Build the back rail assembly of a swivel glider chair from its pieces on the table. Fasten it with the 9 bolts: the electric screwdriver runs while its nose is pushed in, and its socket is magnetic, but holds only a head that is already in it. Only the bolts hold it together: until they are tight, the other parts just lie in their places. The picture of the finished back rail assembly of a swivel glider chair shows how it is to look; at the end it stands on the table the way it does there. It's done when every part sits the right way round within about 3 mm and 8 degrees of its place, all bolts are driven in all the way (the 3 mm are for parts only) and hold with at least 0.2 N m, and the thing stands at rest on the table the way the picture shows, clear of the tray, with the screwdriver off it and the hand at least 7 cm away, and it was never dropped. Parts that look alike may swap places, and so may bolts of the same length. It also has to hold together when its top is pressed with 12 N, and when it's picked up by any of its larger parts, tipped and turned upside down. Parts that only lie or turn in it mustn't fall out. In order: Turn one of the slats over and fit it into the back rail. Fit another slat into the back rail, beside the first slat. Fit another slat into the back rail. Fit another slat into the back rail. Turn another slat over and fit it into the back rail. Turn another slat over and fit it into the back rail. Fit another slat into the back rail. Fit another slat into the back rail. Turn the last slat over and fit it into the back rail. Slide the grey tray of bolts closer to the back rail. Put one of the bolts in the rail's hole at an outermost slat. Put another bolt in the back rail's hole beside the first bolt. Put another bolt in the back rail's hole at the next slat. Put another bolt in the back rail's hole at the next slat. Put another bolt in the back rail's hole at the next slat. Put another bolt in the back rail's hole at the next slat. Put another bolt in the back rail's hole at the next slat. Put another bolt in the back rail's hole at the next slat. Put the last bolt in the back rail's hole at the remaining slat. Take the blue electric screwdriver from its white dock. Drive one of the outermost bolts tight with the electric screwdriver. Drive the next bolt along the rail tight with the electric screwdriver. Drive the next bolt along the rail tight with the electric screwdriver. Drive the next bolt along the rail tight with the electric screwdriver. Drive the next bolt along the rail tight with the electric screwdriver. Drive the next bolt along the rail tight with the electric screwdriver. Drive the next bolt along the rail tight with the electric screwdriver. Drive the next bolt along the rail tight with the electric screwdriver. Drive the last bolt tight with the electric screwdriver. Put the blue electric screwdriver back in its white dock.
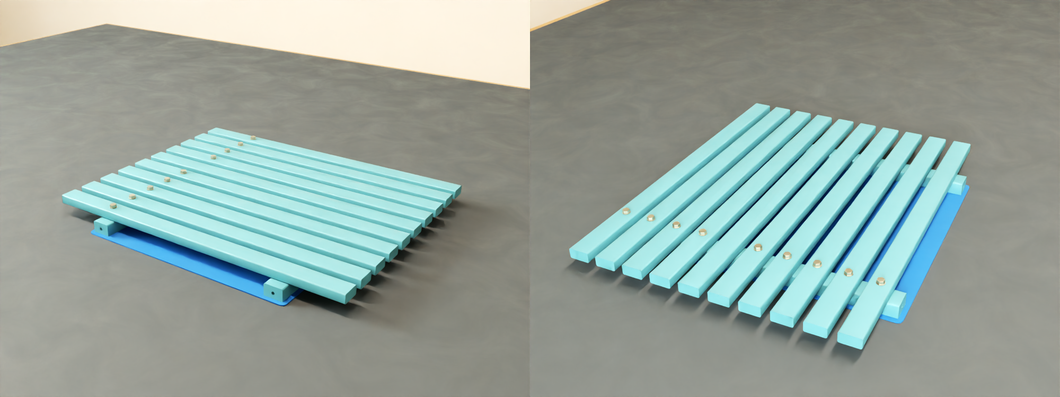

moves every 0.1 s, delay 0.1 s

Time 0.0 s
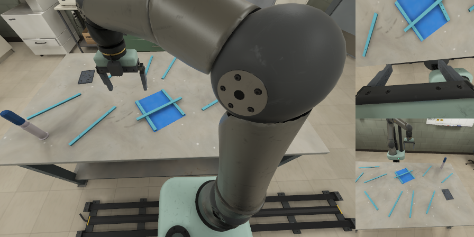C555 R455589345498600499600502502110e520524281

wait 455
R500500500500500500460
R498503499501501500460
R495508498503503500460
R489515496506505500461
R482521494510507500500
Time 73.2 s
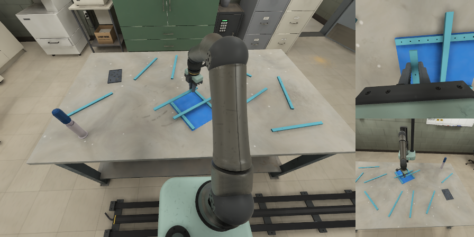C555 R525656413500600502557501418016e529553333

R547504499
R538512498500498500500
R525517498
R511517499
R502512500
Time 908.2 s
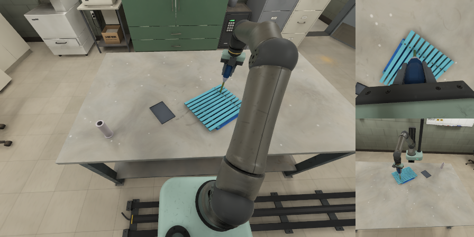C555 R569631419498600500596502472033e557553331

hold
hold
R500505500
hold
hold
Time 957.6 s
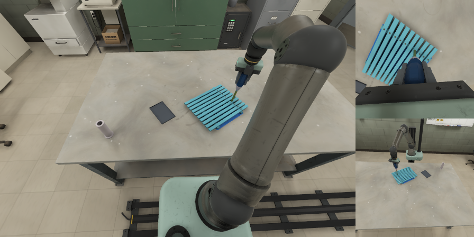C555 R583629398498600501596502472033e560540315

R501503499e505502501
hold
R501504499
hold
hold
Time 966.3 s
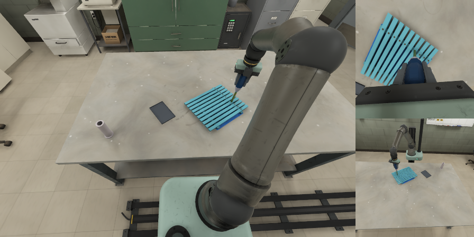C555 R583631398498600500596502472033e561541315

hold
R500505500
hold
hold
hold
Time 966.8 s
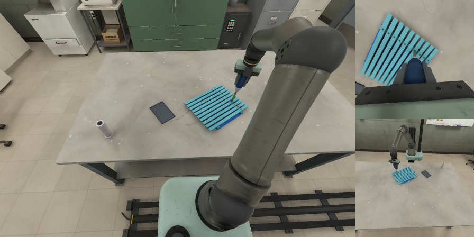C555 R583631398498600500596502472033e561541315

hold
hold
hold
hold
hold
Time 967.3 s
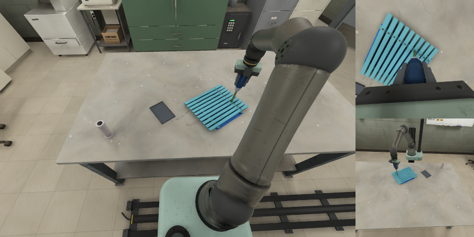C555 R583631398499600500596501472033e561541315

hold
hold
hold
R500504500
R500501500
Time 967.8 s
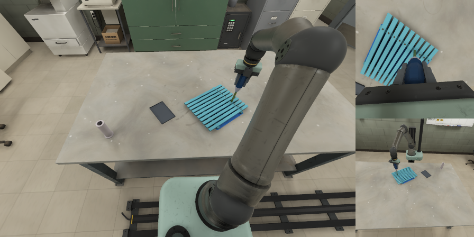C555 R583631398498600500596502472033e561541315

R500498500
R500496500
R499494500
R499494499
hold
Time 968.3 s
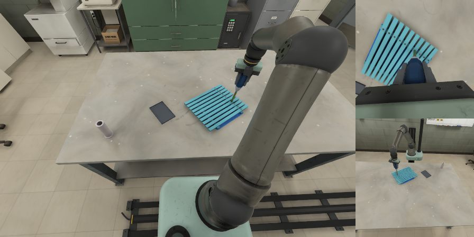C555 R583630398498600500596502472033e561541315

R501498500
hold
hold
hold
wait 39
R500497499
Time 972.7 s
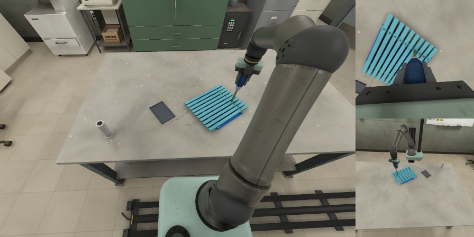C555 R583629398498600500596502472033e561541314

R501494497
R503493494
R507495489
R509498487
R506500489
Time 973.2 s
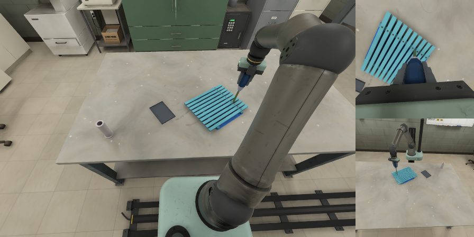C555 R585627394498600500596502472033e561539312

R503501494
R501501498
hold
R500499500
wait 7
R501499500
hold
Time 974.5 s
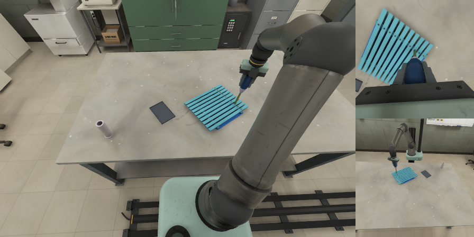C555 R586627392498600500596502472033e561538310

hold
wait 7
R499500501
hold
R500499500
hold
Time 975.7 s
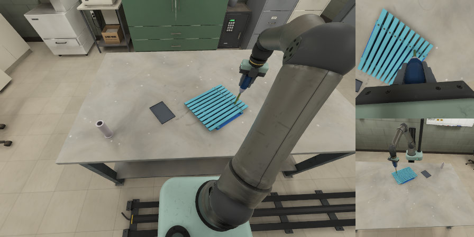C555 R586628392498600500596502472033e561538310

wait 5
R500501500
R500503500
R500503500
hold
R500501501
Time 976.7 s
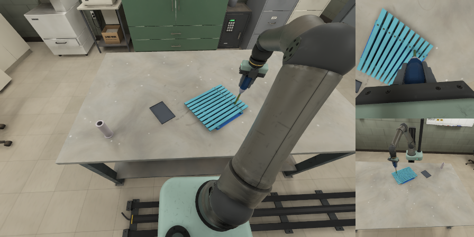C555 R586629392498600501596502472033e562538311

hold
R500501501
R500502500
hold
R500502500
R500502501
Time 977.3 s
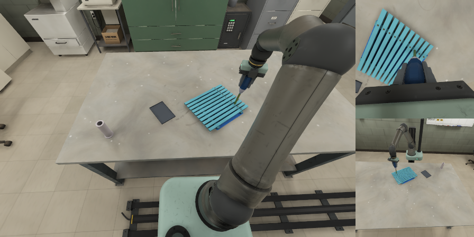C555 R586629393498600500596502472033e562539311

R500503501
hold
hold
hold
hold
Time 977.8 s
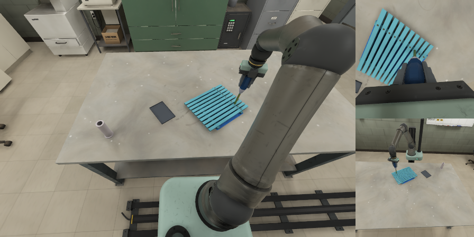C555 R586629393498600500596502472033e562539312

R500503500
hold
hold
hold
hold
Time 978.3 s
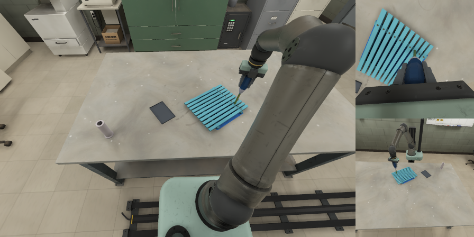C555 R586629393498600500596502472033e562539312

hold
hold
hold
hold
hold
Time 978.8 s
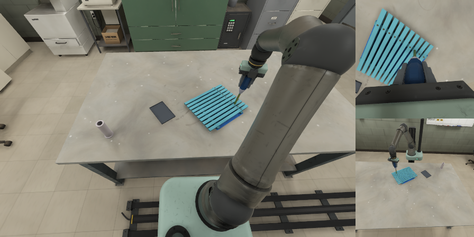C555 R586629393498600500596502472033e562539312

hold
hold
hold
hold
hold
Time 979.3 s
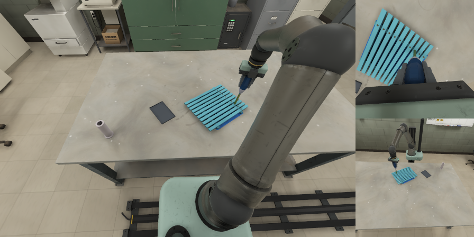C555 R586629393498600500596502472033e562539312

hold
hold
hold
hold
hold
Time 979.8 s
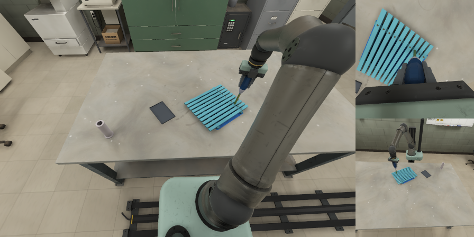C555 R586629393498600500596502472033e562539312

hold
hold
hold
hold
hold
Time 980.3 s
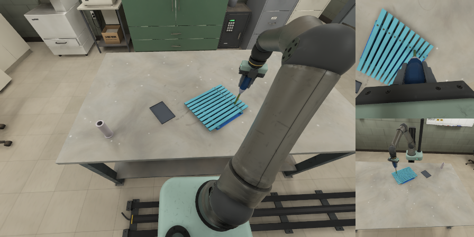C555 R586629393498600500596502472033e562539312

hold
hold
hold
hold
hold
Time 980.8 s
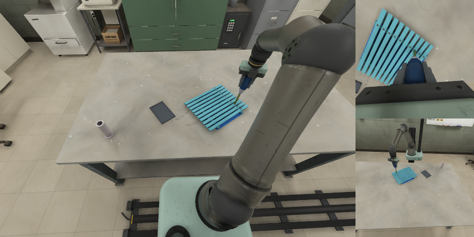C555 R586629393498600500596502472033e562539312

hold
hold
hold
hold
hold
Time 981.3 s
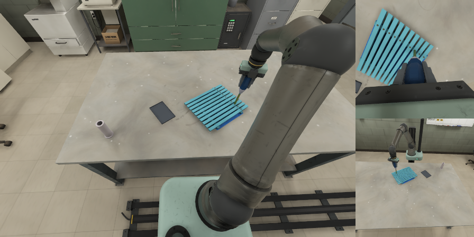C555 R586629393498600500596502472033e562539312

hold
hold
hold
hold
hold
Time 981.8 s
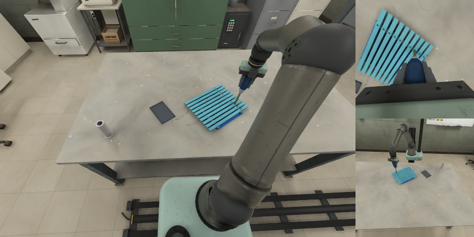C555 R586629393498600500596502472033e562539312

R500503500
R500504500
R500505500
hold
hold
R500504500
